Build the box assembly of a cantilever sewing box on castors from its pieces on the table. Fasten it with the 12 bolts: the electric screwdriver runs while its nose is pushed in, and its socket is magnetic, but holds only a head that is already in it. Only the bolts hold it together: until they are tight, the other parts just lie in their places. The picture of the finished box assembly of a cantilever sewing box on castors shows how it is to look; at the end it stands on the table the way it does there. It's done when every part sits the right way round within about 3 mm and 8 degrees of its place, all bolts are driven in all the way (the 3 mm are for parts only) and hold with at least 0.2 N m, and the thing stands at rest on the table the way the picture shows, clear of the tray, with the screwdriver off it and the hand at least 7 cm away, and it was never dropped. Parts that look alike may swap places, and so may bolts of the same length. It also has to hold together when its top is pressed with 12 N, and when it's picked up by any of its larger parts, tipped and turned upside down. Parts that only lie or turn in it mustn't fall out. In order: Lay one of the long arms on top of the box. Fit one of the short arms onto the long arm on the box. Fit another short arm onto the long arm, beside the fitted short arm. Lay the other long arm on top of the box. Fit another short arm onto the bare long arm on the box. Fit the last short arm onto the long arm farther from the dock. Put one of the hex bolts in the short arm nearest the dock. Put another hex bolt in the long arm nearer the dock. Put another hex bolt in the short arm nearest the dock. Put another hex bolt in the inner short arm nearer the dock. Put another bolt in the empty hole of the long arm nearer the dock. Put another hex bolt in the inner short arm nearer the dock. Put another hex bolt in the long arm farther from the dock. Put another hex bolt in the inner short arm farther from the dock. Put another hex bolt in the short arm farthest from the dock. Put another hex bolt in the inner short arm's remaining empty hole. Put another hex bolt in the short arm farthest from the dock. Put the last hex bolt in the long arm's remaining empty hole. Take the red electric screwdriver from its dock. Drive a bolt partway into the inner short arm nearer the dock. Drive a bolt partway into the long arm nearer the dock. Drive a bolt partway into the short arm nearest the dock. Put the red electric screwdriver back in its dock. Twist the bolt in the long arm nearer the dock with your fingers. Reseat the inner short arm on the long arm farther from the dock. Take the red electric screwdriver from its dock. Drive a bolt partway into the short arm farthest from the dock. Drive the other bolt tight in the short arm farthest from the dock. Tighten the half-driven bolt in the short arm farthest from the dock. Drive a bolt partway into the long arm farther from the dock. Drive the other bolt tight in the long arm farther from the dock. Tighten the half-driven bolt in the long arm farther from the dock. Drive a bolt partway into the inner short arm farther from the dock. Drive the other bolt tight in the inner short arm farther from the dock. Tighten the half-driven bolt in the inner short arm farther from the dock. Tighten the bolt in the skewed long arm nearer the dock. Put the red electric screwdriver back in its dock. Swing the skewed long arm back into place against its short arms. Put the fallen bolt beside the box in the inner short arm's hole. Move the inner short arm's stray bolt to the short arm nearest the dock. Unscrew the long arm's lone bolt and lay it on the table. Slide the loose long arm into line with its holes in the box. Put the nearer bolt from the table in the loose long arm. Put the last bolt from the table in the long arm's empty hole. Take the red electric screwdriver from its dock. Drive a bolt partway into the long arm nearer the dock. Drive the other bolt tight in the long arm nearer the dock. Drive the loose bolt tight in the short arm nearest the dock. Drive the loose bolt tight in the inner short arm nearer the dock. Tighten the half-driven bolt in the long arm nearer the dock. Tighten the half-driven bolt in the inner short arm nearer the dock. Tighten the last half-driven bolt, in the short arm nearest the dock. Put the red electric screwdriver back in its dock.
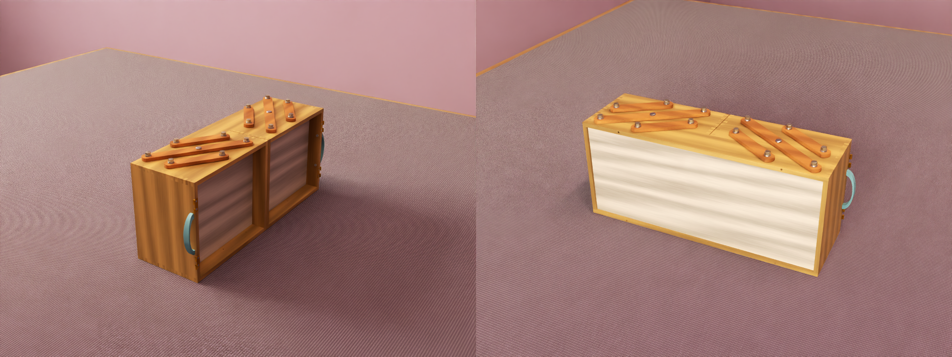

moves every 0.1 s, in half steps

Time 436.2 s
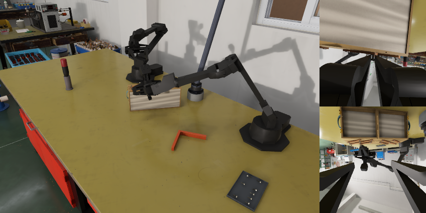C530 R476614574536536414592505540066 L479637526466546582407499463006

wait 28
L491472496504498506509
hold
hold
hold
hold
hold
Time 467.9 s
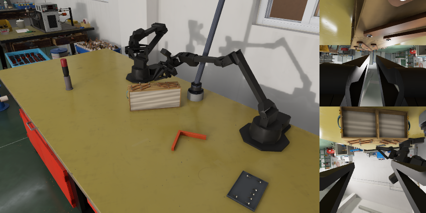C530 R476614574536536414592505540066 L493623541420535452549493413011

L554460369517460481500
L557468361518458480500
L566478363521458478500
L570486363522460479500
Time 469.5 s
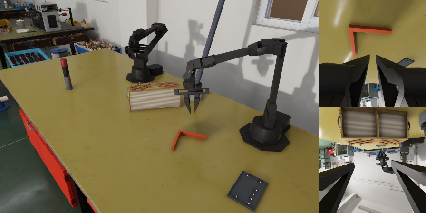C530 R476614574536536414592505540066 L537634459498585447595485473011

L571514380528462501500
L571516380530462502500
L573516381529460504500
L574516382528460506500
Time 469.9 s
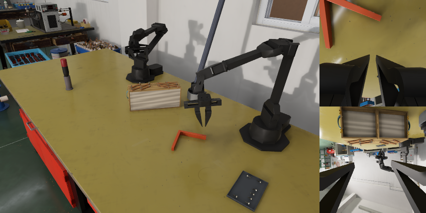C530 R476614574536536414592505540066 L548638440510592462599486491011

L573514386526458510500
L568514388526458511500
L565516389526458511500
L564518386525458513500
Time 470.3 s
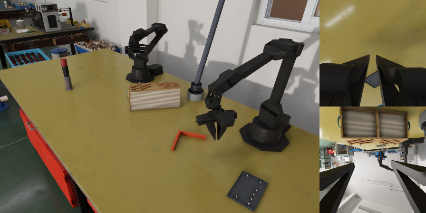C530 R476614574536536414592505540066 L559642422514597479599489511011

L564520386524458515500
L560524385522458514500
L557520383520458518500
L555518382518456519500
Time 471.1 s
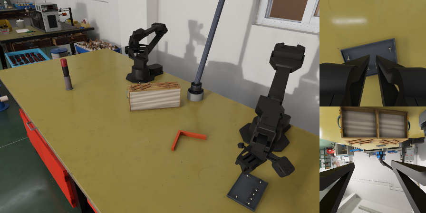C530 R476614574536536414592505540066 L580652388501600507585495552011

L532526429506474516500
L521528448503480512500
L512524464500488509500
L501514474
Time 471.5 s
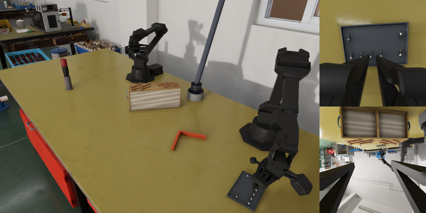C530 R476614574536536414592505540066 L585657380495599512578497562011

L496504479
hold
hold
hold
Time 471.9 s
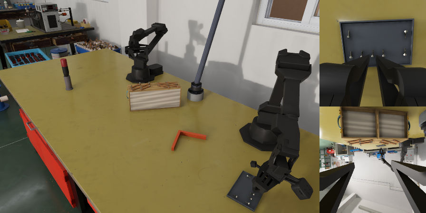C530 R476614574536536414592505540066 L585660379494599512578497563011

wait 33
L499490488
L496496494
L496502500497502501500
L496512505
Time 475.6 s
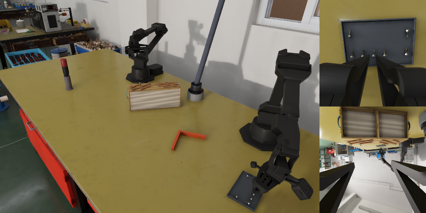C530 R476614574536536414592505540066 L585660379493599511578498563011

L494520508502504501500
L493524506
L492520503
L495514502
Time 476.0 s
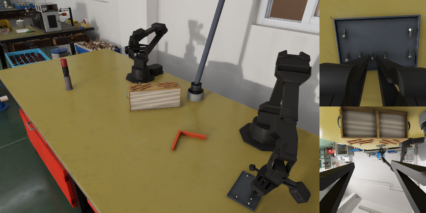C530 R476614574536536414592505540066 L585664379494599513578497562011

L496508500
hold
hold
L496500500497500501496
hold
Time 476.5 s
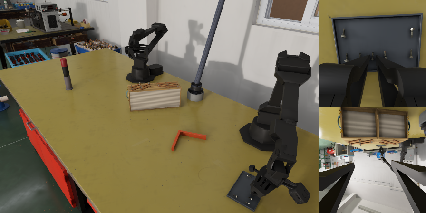C530 R476614574536536414592505540066 L585665379493599512578498562007

hold
hold
L497500503500502500497
hold
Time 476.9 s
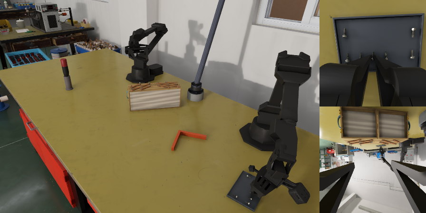C530 R476614574536536414592505540066 L585665379493599512578498562006

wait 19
L495490498497502501500
L492476492495502502500
L491464491492502503500
L490454493492504503500
L482446501490510507500
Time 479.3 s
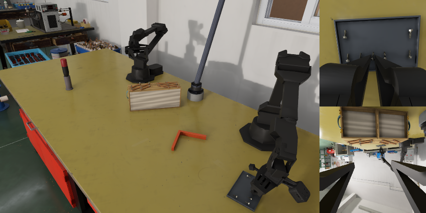C530 R476614574536536414592505540066 L585663380493599512579498562006

L475444517491518509500
L463446538492530514500
L453452562492542518500
L444456582492554523500
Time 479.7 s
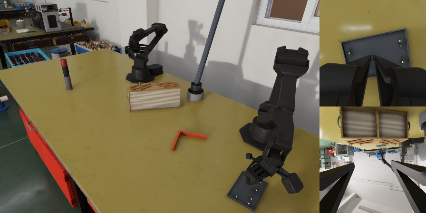C530 R476614574536536414592505540066 L580658386489599511588505547006

L435460596490562526500
L431462605489568530500
L427464610488570532500
L426464612487570534500
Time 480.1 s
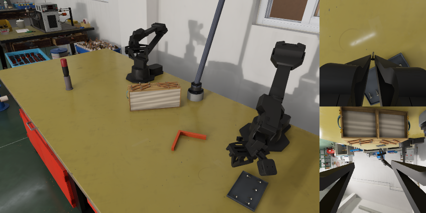C530 R476614574536536414592505540066 L570654403479597514597520511006

L425462613487568534500
L426464612487568534500
L428464612487568534500
L428466612486568536500
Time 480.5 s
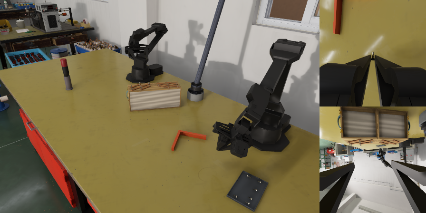C530 R476614574536536414592505540066 L559650421469593519589535471006

L426466612486568536500
L424466611487566538500
L424464613487566538500
L423460614487564538500
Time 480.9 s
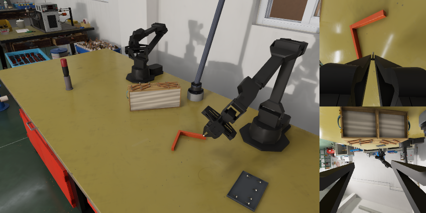C530 R476614574536536414592505540066 L549647436461589525568546442006

L419458617487564540500
L418456619487564540500
L417454618488562543500
L415452617489562545500
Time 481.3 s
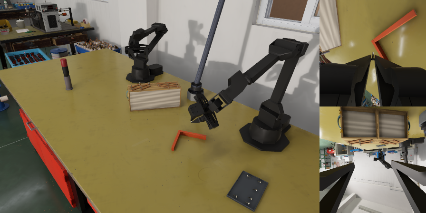C530 R476614574536536414592505540066 L536642457455582536527551418006

L415456617489560543500
L417458618489558543500
L418456621491558544500
L419456622491556544500
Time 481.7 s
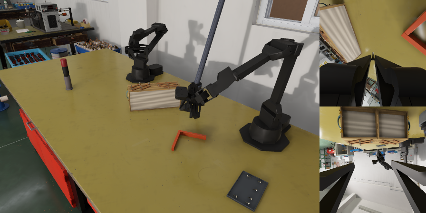C530 R476614574536536414592505540066 L525638476452574548487547413006

L420454620493556545500
L422454621492554547500
L423454623494554548500
L424454626494552548500
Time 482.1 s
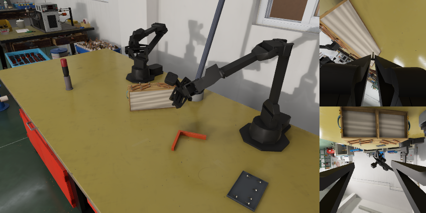C530 R476614574536536414592505540066 L514633494453565559450535421006

L424454626497550547500
L423454628499550548500
L421456627499548548500
L423458628500548548500
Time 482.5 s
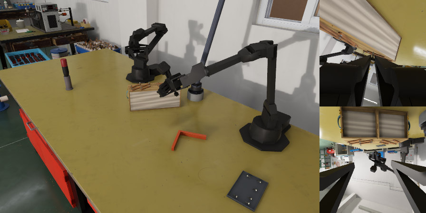C530 R476614574536536414592505540066 L503630513456556570423518438006

L426458627500546548500
L435462616502540545500
L444468602503534538500
L457478582501528531500
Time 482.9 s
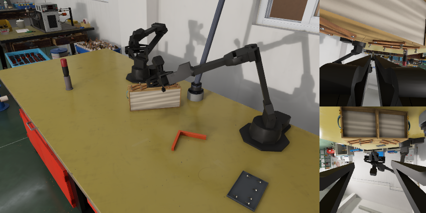C530 R476614574536536414592505540066 L493628530462548579410499457006

L469488560503520523500
L479492541503514517500
L486490527
hold
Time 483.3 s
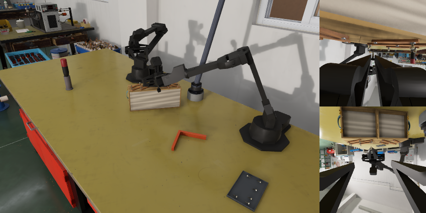C530 R476614574536536414592505540066 L490631536465546581407494463006

L493478510503502508500
hold
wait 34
L495476506
L494478504
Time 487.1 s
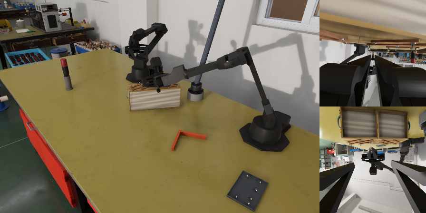C530 R476614574536536414592505540066 L490631536465546582407493464006

L493482501
L495488498503500503500
L495494498
L495498496
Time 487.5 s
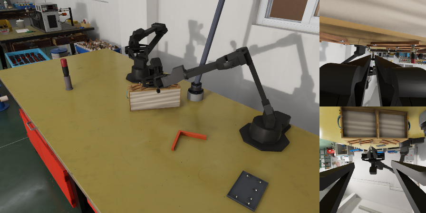C530 R476614574536536414592505540066 L490632536465546582407493464006

L495502496501498503500
L495502496
L494500495
L495498496
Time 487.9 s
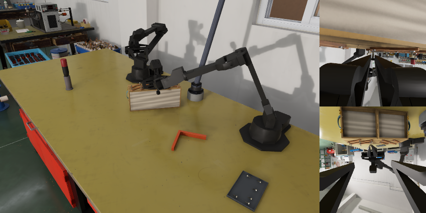C530 R476614574536536414592505540066 L490634536465546582407493464006

L495494496
hold
hold
hold
hold
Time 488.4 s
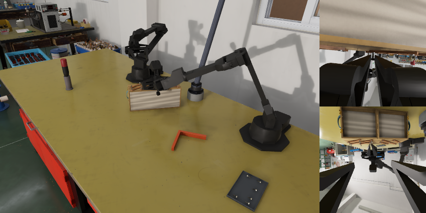C530 R476614574536536414592505540066 L490635536465546582407493464006

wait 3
L497488497
L497490497
L497490497
L497490497
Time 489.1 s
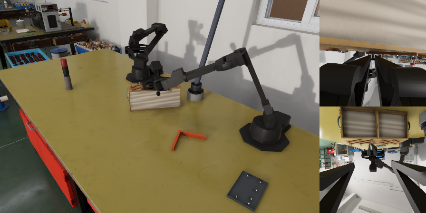C530 R476614574536536414592505540066 L490636536465546582407493464006

hold
hold
hold
hold
L495486496501500503500
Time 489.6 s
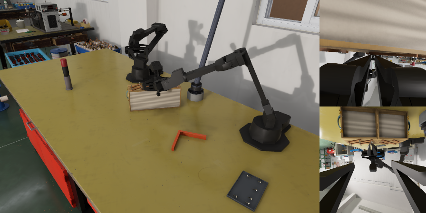C530 R476614574536536414592505540066 L490636536465546582407493464006

hold
hold
hold
hold
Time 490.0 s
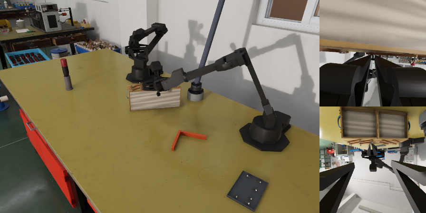C530 R476614574536536414592505540066 L491636536465546582407493464006

hold
hold
hold
hold
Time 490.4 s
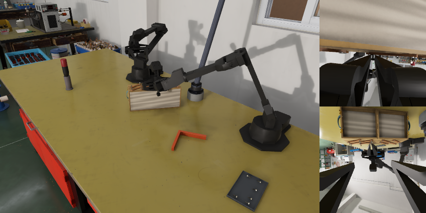C530 R476614574536536414592505540066 L491636536465546582407493464006

hold
hold
hold
hold
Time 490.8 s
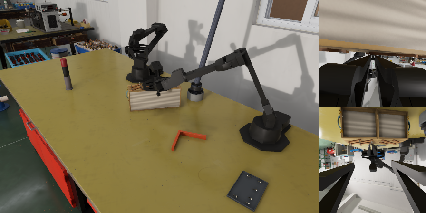C530 R476614574536536414592505540066 L491636536465546582407493464006

hold
hold
hold
hold
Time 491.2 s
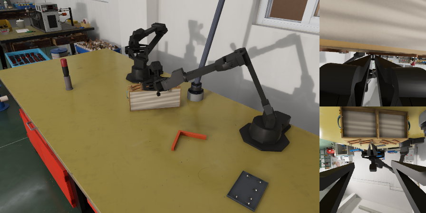C530 R476614574536536414592505540066 L491636536465546582407493464006

hold
hold
hold
hold
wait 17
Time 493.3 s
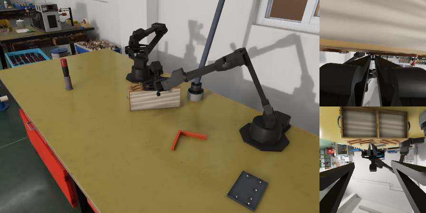C530 R476614574536536414592505540066 L491636536465546582407493464006

hold
hold
hold
hold
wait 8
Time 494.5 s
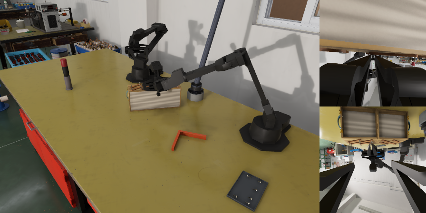C530 R476614574536536414592505540066 L491636536465546582407493464006

hold
hold
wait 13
L495486498501500503509
hold
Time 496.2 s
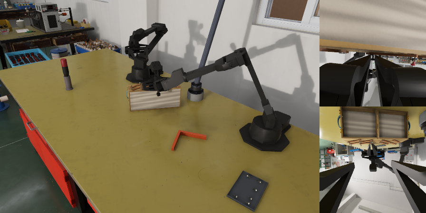C530 R476614574536536414592505540066 L491637536465546582407493465011

hold
hold
L493484497503498503500
L495474496
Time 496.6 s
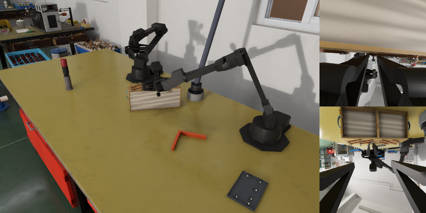C530 R476614574536536414592505540066 L491637536466546582407493465015

L497462492504498506500
L500450489
L503442484
L508436473502494505500
L514434458504492502496
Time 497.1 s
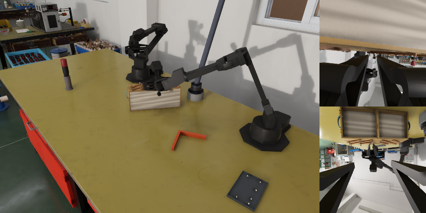C530 R476614574536536414592505540066 L492635534465546582407494464015

L522442440503486493500
L532452422504478486500
L542464407503472477500
L551474391504464471500
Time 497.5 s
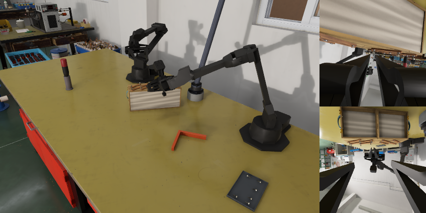C530 R476614574536536414592505540066 L497633525463549579411503455011

L557482381505460465500
L561488374504456462500
L563492373505454460500
L564496375506452461500
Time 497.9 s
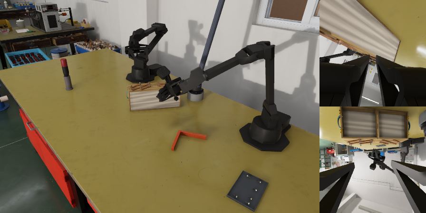C530 R476614574536536414592505540066 L506635506459558570427525437011

L565498378506450461500
L567500379506448461500
L565500378506448461500
L565502378506446463500
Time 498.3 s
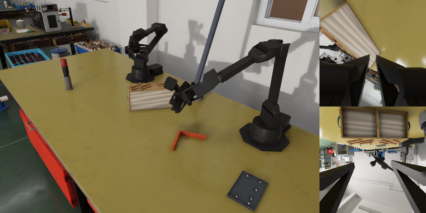C530 R476614574536536414592505540066 L517638487456566560456543421011

L565502378506446463500
L565502378508444462500
L567502379508442462500
L567502379508442462500
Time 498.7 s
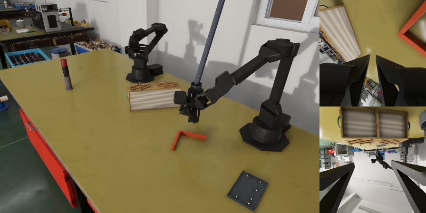C530 R476614574536536414592505540066 L527640468455575550494553415011

L565500378507440464500
L563502379507440464500
L561502378507438466500
L558506379507436466500
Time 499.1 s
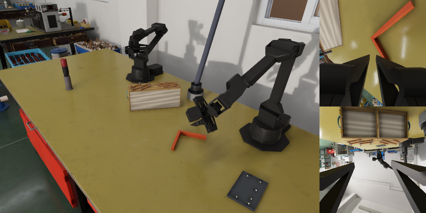C530 R476614574536536414592505540066 L538643449458582539535554423011

L561506378508434467500
L564506375508434467500
L568506373508432468500
L569508369506432468500
